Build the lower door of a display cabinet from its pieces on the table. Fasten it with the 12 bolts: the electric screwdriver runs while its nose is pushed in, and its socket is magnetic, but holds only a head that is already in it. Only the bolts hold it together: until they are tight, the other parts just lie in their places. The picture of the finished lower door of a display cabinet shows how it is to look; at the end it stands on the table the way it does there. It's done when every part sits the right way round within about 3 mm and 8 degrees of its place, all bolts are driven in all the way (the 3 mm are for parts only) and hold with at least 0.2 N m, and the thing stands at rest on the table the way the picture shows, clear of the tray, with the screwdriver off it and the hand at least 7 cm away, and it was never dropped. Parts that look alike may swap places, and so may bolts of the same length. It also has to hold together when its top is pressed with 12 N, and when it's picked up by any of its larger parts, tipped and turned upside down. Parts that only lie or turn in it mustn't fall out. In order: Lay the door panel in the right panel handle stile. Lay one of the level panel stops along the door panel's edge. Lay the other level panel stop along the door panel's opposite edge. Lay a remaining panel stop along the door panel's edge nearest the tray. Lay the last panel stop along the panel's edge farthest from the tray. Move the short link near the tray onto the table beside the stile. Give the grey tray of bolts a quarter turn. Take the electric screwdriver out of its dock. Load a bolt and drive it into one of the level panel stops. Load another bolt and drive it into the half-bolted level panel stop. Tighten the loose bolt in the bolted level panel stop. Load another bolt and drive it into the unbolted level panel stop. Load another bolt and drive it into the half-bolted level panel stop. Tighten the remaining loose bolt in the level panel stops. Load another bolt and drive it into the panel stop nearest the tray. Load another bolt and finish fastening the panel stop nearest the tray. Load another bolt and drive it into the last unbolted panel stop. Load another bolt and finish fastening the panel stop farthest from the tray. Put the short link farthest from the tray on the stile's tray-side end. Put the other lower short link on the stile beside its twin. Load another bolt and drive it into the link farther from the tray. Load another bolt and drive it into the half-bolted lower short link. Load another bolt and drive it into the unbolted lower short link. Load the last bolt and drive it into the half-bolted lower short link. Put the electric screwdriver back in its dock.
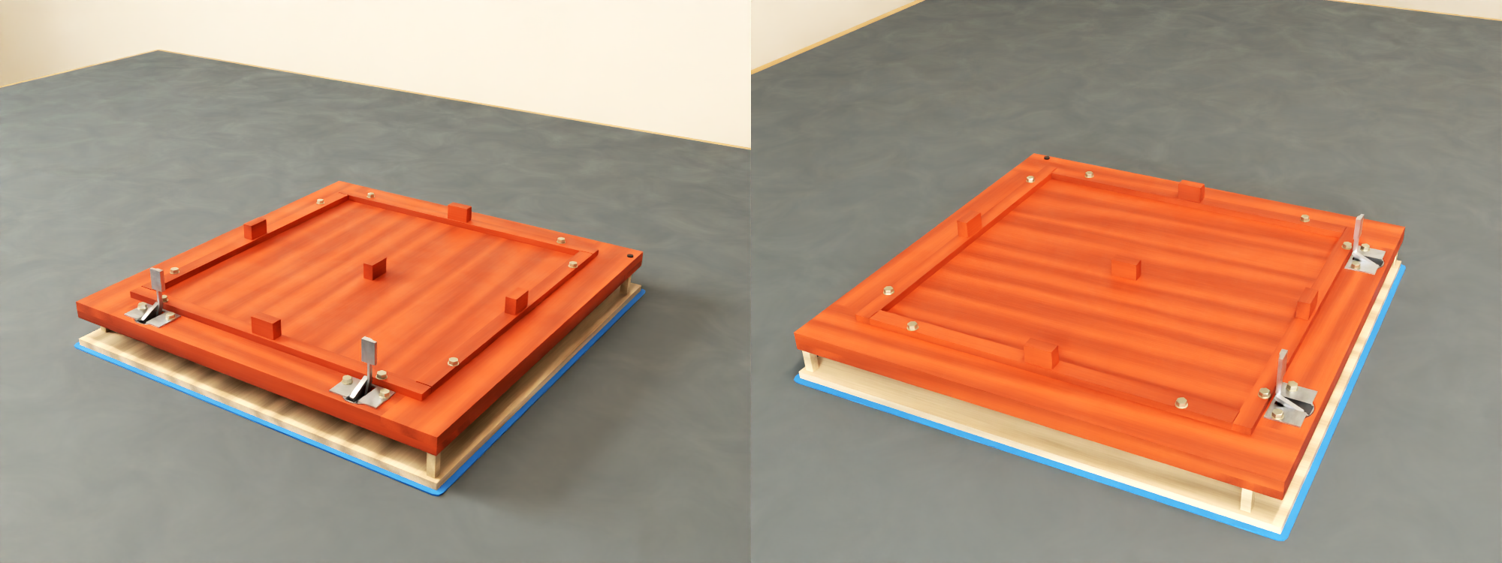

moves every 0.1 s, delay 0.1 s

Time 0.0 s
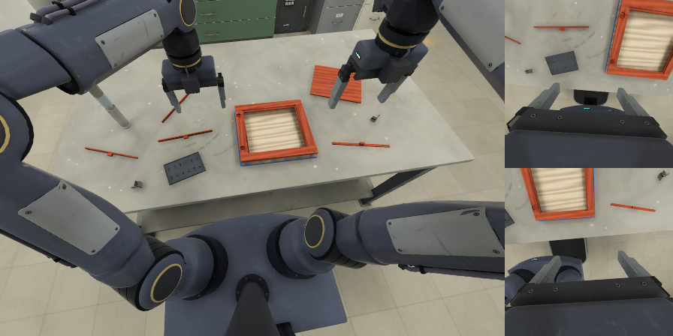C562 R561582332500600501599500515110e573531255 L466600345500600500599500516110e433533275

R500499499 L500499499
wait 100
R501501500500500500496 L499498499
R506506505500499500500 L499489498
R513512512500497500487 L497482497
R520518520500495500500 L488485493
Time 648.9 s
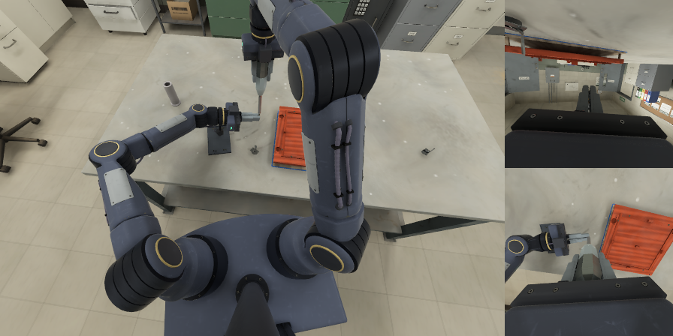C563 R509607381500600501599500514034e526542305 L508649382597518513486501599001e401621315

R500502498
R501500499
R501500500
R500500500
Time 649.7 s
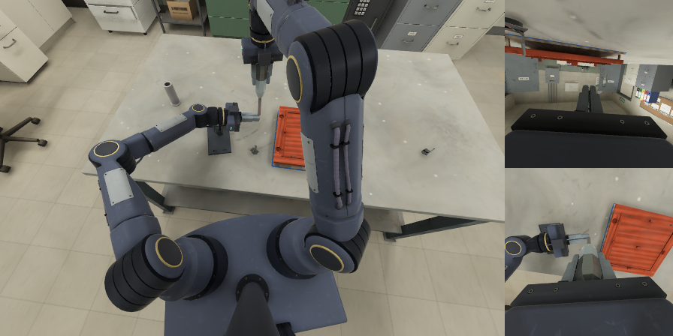C563 R508609382500600501599499514034e526542305 L508650382597519514486501599001e401621315

R501505499 L501497499501500498500
R501504499 L501497499501500495500
R500504499 L501497499501500492500
L502496499501500491500
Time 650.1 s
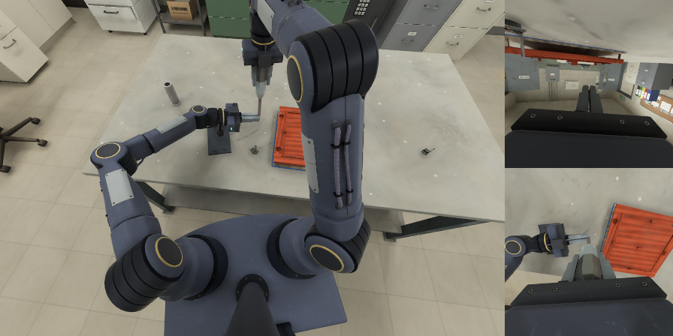C563 R508610382501600501599499514034e526542305 L509650382598512514486500599001e401625315

L501497499501500491500e503525496
L501497499502500491500
L501497499502500493500
R501502498 L501497499501500496500
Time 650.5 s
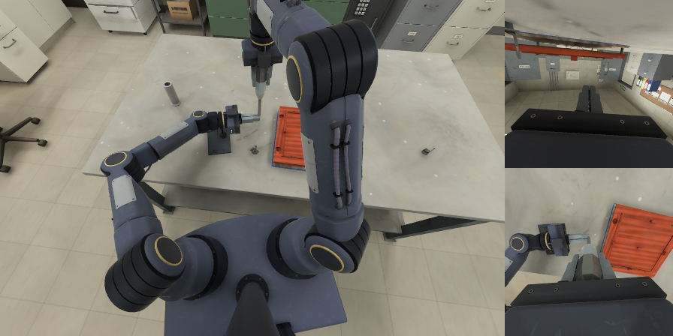C563 R508610382501600501599499514034e526542305 L509649382599502514486500599001e402633313

R501501499
R501500499
R500499499
R500498498
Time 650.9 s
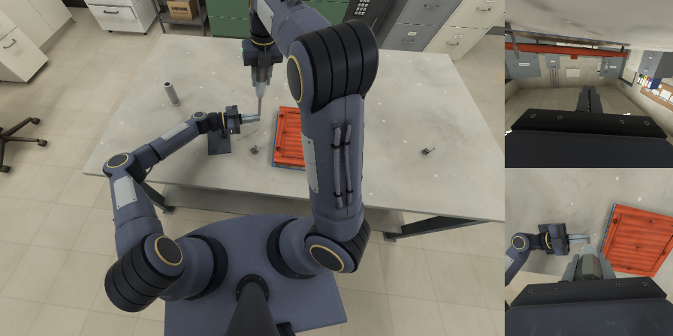C563 R508609382500600501599499514034e526542305 L509649382599501514486500599001e403634313

R500498498
hold
R501499499
hold
hold
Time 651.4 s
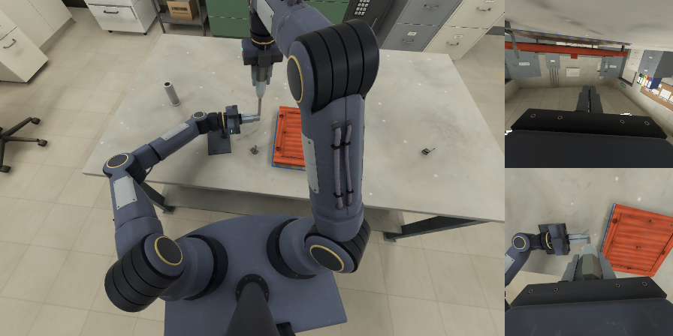C563 R508609382500600501599499514034e526542305 L509649382599501514486500599001e403634313

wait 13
L500500499500500500514
L500500499500500500509
R500498499
hold
hold
hold
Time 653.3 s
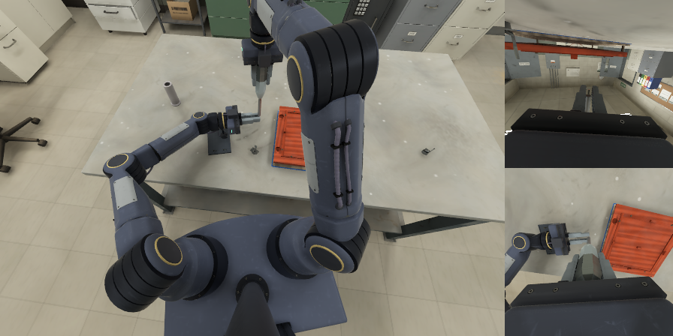C563 R508609382500600501599499514034e526542305 L509649382599501514486500599010e403634313

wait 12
R501497499
R501494499
R501491498
R502489498
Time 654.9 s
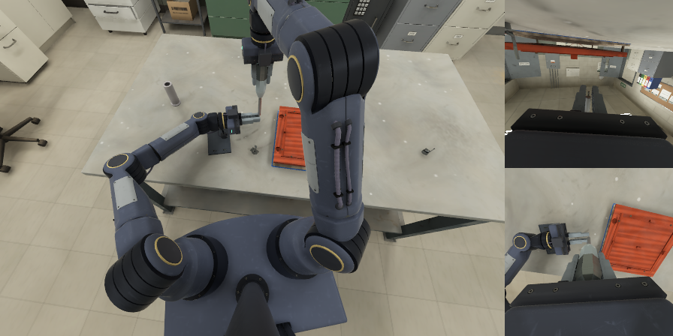C563 R509607381500600501599499514034e526542305 L509649382599501514486500599010e403634313

R504488499e498500500
R507489500
R509492500
R511494501
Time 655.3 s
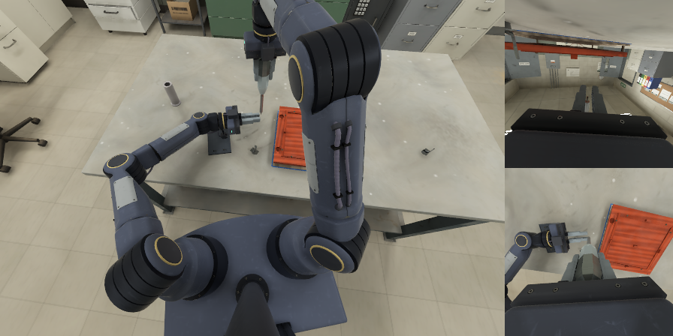C563 R511604382500600501599499514034e527541304 L509649382599501514486500599010e403634313

R509497501
R505498500
hold
hold
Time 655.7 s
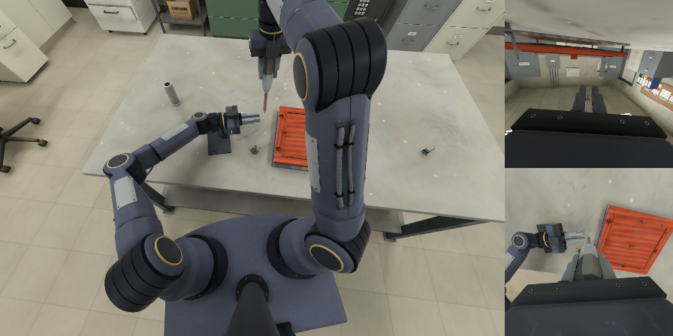C563 R514603382500600501599499514034e528541305 L509649382599501514486500599010e403634313

hold
hold
hold
R501498498
hold
hold
R500498499
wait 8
R502498498
R510499494
R521500489
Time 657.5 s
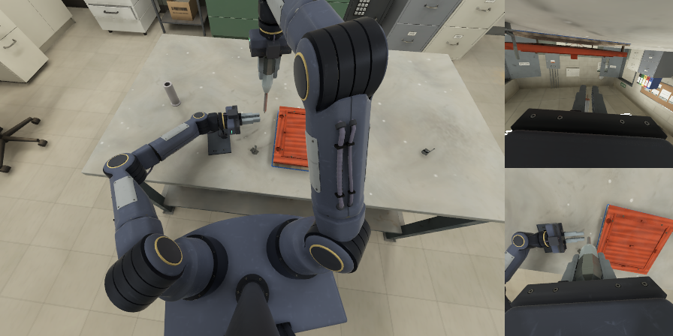C563 R514603382500600501599499514034e529540304 L509649382599501514486500599010e403634313

R533500483
R542501478
R546501477
R548501476
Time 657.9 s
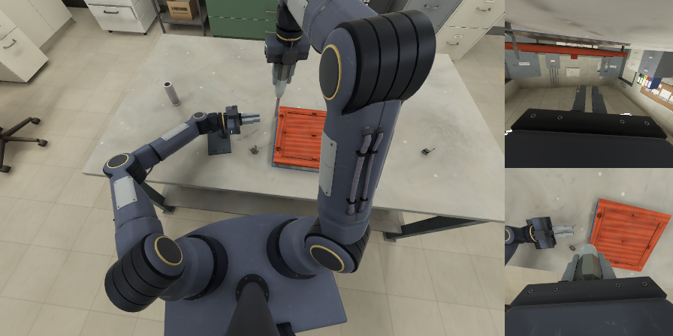C563 R529605375500600501599500514034e539534295 L509649382599501514486500599010e403634313

R546501476
R547500476 L500499499
R546500476
R547501475e525496480
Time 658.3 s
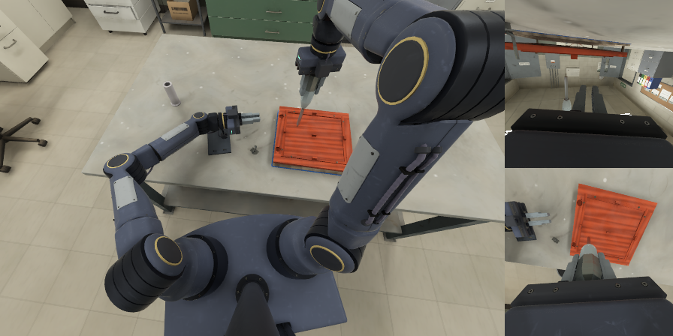C563 R550606365500600501599500514034e552530286 L509649382599501514486500599010e402634313

R547502474 L500499499
R545501475
R547501475
R545501476
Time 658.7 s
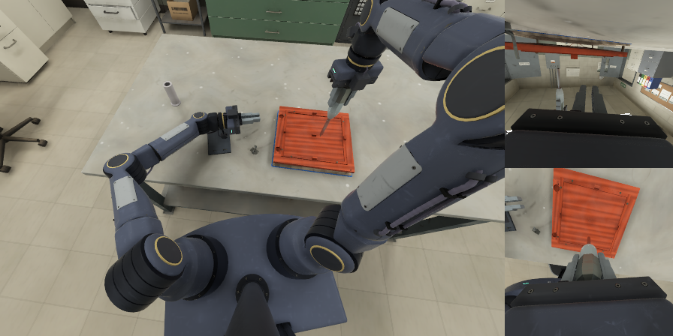C563 R573607353500600501599499514034e564530276 L509649382599501514486500599010e402634313

R545501477
R543502478
R534507482
R520513489
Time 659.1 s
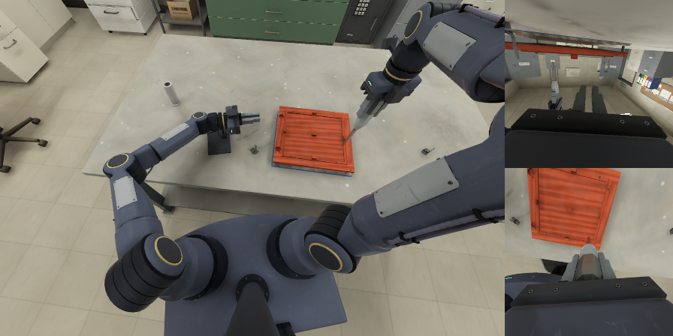C563 R589609345500600501599500514034e572531270 L509649382599501514486500599010e402634313

R507515496
R501515498
R499509499
hold
